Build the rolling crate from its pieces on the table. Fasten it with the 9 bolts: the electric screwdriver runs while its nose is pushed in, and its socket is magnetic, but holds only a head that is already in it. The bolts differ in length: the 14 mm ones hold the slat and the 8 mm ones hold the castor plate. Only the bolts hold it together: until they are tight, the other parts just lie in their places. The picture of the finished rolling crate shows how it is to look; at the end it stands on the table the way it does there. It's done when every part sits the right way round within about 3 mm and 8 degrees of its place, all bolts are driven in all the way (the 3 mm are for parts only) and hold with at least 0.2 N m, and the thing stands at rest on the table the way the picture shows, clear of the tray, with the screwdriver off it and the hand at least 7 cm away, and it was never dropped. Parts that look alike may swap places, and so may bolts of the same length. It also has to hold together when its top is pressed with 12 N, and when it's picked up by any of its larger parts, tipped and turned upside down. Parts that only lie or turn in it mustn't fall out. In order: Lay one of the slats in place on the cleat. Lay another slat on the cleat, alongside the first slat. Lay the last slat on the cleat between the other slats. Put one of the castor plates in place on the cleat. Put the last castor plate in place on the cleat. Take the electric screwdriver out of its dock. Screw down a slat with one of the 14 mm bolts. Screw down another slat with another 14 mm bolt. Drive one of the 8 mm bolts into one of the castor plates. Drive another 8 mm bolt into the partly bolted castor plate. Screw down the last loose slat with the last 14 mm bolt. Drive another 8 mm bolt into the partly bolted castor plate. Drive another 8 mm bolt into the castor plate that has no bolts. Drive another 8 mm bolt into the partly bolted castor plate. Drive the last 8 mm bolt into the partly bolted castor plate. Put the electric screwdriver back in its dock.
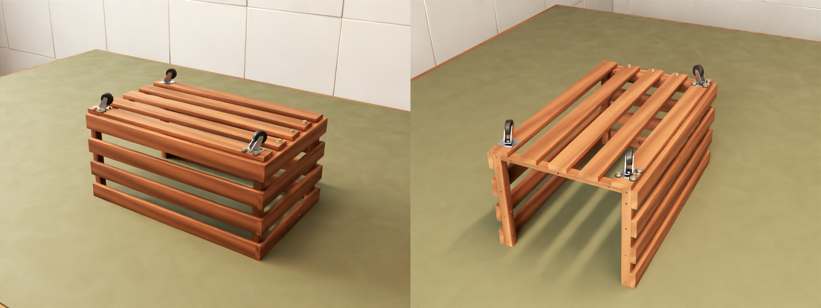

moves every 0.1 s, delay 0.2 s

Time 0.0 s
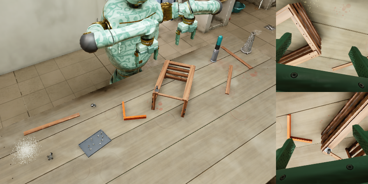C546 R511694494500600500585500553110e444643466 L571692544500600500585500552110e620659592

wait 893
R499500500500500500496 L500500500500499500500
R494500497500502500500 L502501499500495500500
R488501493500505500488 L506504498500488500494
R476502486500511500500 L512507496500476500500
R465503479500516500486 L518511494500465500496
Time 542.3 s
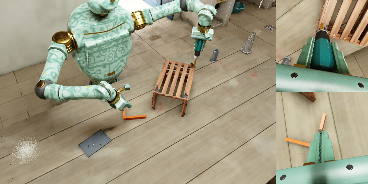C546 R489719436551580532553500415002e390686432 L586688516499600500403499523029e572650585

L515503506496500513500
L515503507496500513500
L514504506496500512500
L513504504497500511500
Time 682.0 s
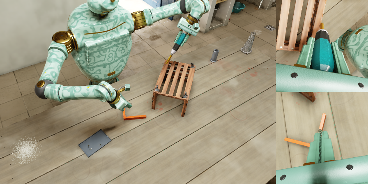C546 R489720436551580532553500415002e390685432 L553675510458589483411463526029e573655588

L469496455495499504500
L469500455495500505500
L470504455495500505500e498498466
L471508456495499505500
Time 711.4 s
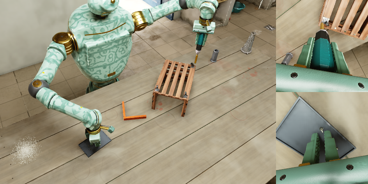C546 R447756401500600500514500401011e383685432 L588681521500600499403500523029e571648588

hold
hold
hold
hold
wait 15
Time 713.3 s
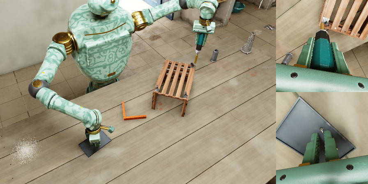C546 R447756401500600500514500401011e383685432 L588681521500600499403500523029e571648588

hold
hold
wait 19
R500499500500500500503
R500501499500496500500
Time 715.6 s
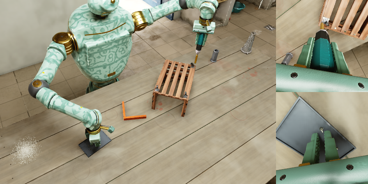C546 R447756401500600500514500401011e383685432 L588681521500600499403500523029e571648588

R500504498500492500495 L499499501
R500506498500491500500 L499501501
R499506499500494500500 L499502501
R499504500499497500500 L499503500
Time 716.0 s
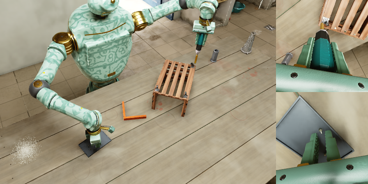C546 R447757401500600500521500402008e384685432 L588681521500600499403500523029e571648588

R499501500 L499503500
R499500500500500500500 L499504501
L499504501
L499503500
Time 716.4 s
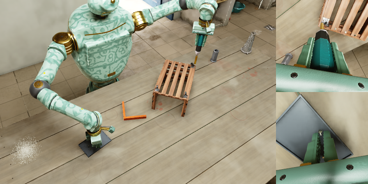C546 R447758401500600500525500403009e384686432 L588683521500600499403500523029e571649589

L499502500
L499502500
L499501501
L499501500
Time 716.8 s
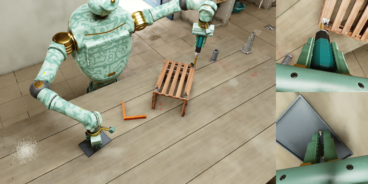C546 R447758400500600500525500403009e384686432 L587685521500600499403500523029e571650589

L499501500
hold
hold
hold
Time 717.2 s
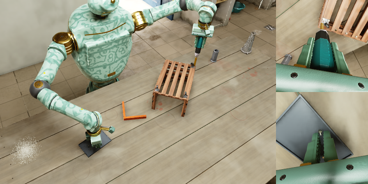C546 R447758400500600500525500403009e384686432 L587686521500600500403500523029e572651589

hold
hold
hold
hold
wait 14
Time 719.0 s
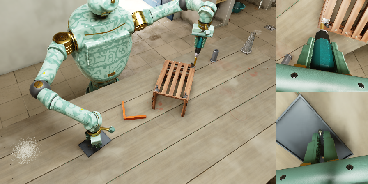C546 R447758400500600500525500403009e384686432 L587686521500600499403500523029e572651589

hold
hold
hold
hold
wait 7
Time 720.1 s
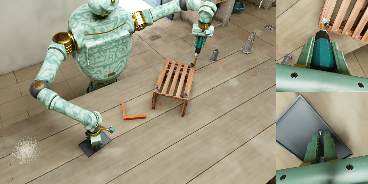C546 R447758400500600500525500403009e384686432 L587686521500600499403500523029e572651589

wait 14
R500500500500500500492 L500499500
L500501500
L499503500
L499504500
L499505500
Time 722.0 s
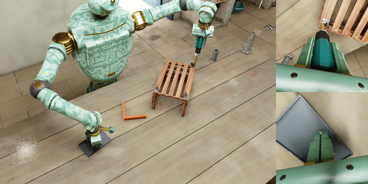C546 R447758400500600500525500403001e384686432 L588687521500600499403500523029e572651589

hold
R500499500 L500503501
R500493500 L500503501
R502485502500499499500
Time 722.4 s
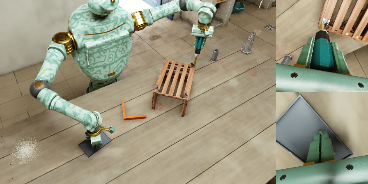C546 R447758400500600500525500403002e384686432 L587687521501600500403501523029e572651589

R509475508502498496500
R518469515504496493500
R528468524506494490500
R534471531508493487500 L500504501
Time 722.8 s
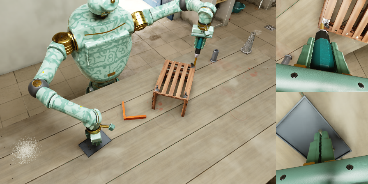C546 R448753402502600501526500404002e383684432 L587687521501600500403501523029e572652589

R537471533508493486500
R538471532508492485500
R539470532507492484500
R538471532507493484500
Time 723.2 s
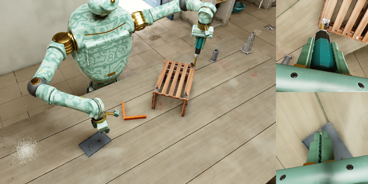C546 R462740413519598511536504407002e383682431 L587688521501600499403501523029e572652590

R536472532507493485500
R533473531506494485500 L500504501
R529477526505495487500
R523482521504496489500
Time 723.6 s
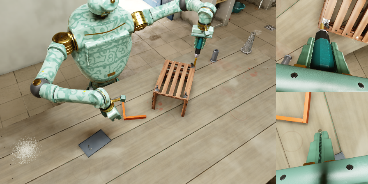C546 R477728427537590524547504412002e387683431 L587688521501600499403501523029e572652590

R516489514502497492500
R509493508501498495500
R504497504
hold
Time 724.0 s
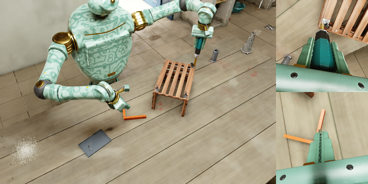C546 R487720435549582531552500415002e390686431 L587688521500600499403501523029e572652590

hold
R500499500
L500504500
hold
